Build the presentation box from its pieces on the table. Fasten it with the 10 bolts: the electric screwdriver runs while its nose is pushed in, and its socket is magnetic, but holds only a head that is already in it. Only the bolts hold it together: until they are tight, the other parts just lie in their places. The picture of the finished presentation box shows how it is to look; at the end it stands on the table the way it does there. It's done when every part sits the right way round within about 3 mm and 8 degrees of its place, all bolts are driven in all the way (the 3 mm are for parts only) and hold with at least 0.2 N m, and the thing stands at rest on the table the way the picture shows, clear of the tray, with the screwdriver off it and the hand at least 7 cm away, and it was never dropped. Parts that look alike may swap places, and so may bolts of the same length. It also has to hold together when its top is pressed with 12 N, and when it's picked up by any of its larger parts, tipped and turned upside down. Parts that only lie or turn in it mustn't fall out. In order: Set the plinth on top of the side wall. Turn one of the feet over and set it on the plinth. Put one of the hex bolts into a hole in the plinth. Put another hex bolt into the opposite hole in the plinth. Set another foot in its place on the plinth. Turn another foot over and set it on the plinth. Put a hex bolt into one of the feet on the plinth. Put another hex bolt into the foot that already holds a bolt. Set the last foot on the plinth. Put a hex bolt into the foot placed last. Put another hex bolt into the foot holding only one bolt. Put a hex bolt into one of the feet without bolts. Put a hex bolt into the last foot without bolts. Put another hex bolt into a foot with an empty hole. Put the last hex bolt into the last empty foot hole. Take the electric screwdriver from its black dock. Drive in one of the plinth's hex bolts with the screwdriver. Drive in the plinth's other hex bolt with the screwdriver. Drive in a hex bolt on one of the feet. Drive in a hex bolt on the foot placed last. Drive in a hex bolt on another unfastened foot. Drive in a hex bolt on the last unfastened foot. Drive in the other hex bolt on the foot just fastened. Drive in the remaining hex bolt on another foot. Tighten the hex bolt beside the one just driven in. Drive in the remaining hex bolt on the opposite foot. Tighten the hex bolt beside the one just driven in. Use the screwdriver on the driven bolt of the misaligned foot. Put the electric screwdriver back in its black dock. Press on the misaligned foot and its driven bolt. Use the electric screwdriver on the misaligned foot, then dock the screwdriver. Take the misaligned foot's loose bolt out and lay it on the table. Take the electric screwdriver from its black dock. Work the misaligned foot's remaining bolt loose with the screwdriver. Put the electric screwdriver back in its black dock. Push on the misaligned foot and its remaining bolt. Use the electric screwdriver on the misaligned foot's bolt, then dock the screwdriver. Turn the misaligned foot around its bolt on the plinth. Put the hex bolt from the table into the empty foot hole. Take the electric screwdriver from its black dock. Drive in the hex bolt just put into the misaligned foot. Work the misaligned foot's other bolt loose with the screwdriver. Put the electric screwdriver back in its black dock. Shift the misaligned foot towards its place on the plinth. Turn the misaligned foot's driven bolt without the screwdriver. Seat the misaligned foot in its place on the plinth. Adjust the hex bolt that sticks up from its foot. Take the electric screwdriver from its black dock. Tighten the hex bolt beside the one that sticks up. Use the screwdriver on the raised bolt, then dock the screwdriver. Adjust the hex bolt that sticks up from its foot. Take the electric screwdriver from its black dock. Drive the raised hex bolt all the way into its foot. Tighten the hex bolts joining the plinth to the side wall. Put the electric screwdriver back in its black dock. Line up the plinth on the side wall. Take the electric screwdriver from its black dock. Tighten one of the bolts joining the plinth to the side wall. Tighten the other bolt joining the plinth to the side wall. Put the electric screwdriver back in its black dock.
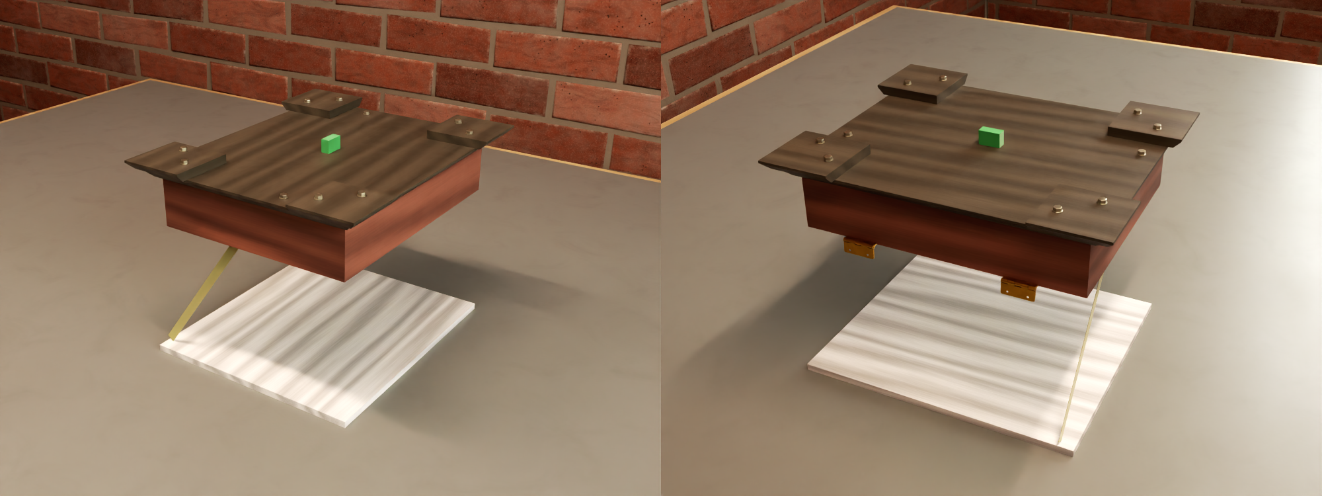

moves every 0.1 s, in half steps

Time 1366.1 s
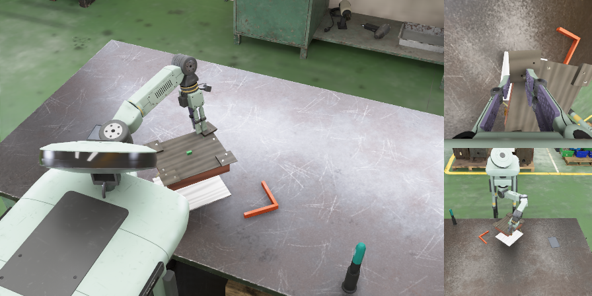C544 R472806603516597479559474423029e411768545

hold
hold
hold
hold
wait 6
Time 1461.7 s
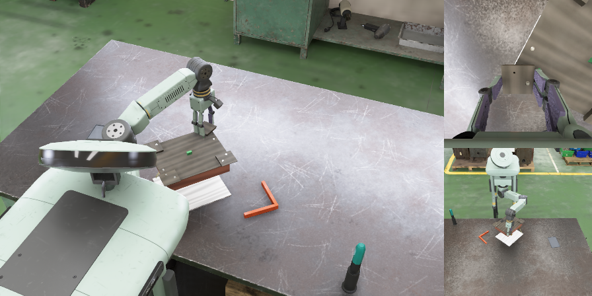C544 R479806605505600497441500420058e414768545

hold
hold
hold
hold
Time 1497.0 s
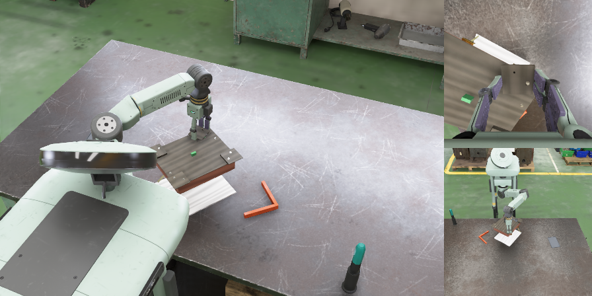C544 R473807598495600503549500587058e407755538

hold
hold
hold
hold
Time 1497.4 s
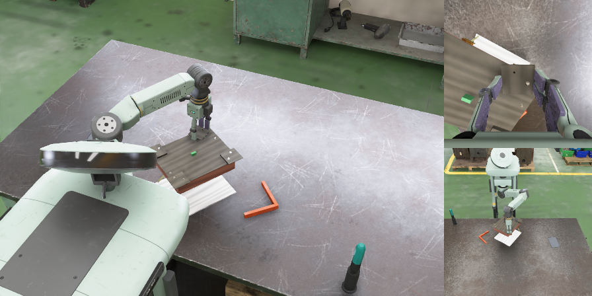C544 R473807598495600503549500587058e407755538

hold
hold
hold
hold
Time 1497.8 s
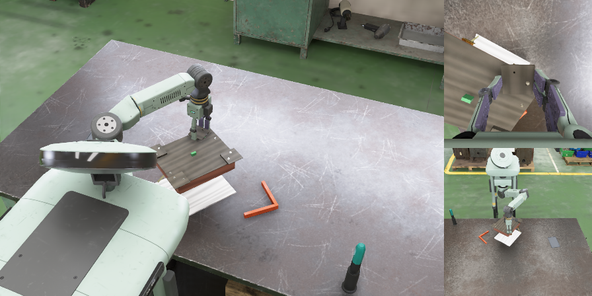C544 R473807598495600503549500587058e407755538

hold
hold
hold
hold
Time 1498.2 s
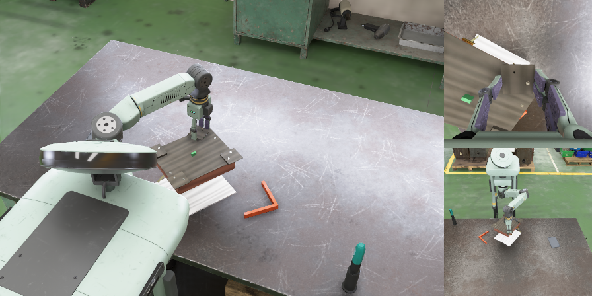C544 R473807598495600503549500587058e407755538

hold
hold
hold
hold
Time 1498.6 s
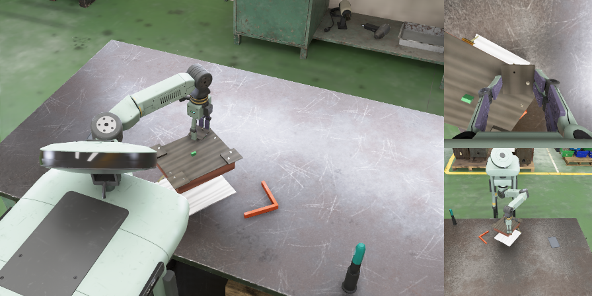C544 R473807598496600503549500587058e407755538

hold
hold
hold
hold
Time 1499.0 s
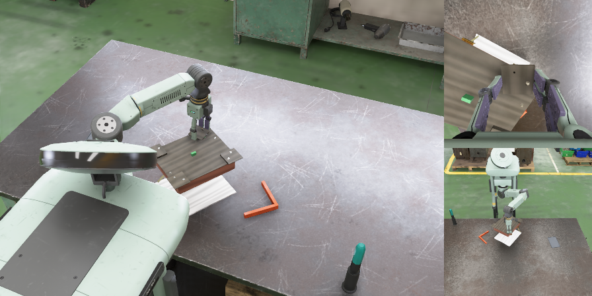C544 R473807598496600503549500587058e407755538

hold
hold
hold
hold
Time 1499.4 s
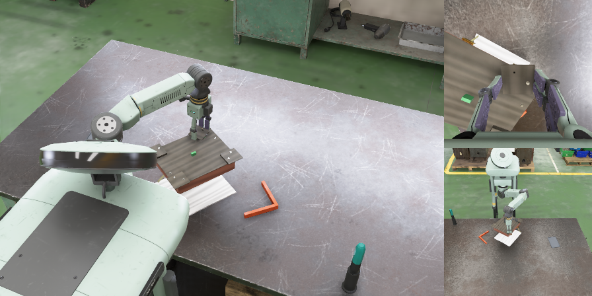C544 R473807598496600503549500587058e407755538

hold
hold
hold
hold
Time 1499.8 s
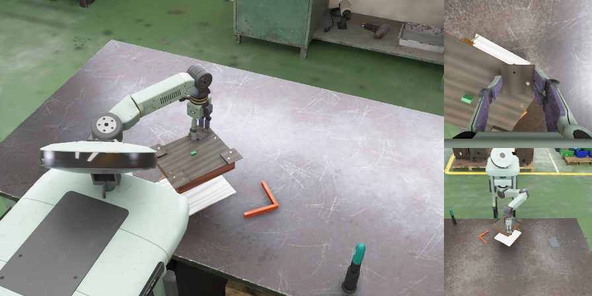C544 R473807598496600503549500587058e407755538

hold
hold
hold
hold
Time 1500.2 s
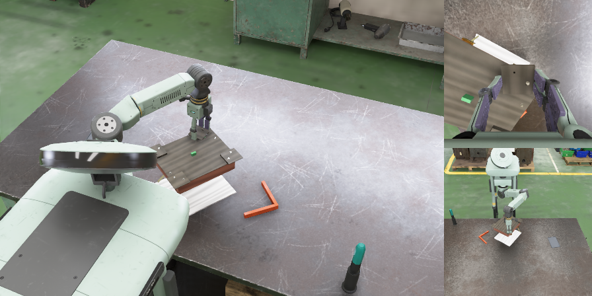C544 R473807598496600503549500587058e407755538

hold
hold
hold
hold
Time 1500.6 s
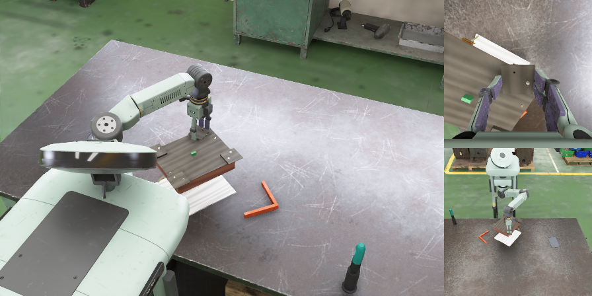C544 R473807598496600503549500587058e407755538

hold
hold
R498498498496500501500
hold
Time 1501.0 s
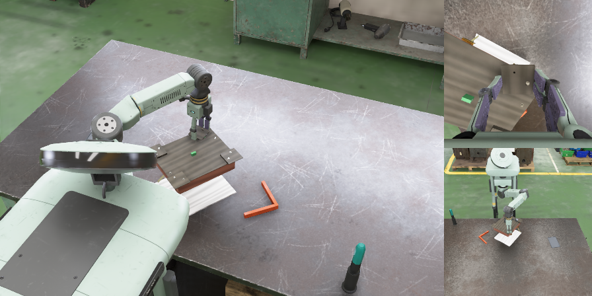C544 R473807598496600502549500587058e407755538

R498498498494500499500
hold
R498498498492500499500
hold
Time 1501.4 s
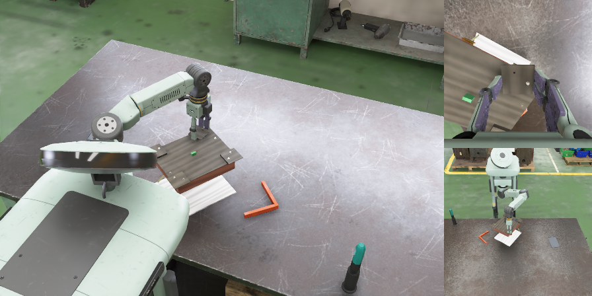C544 R473807598497600500550501587058e407755539

R498498498492500501500
R498498498494500501500
hold
hold
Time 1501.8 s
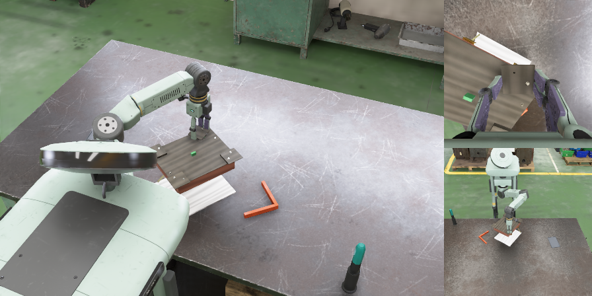C544 R473807598497600499549502587058e408756539

hold
hold
hold
hold
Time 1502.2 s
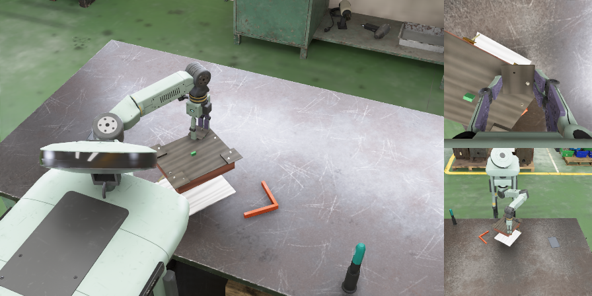C544 R473807598497600499549502587058e408756539

hold
hold
hold
hold
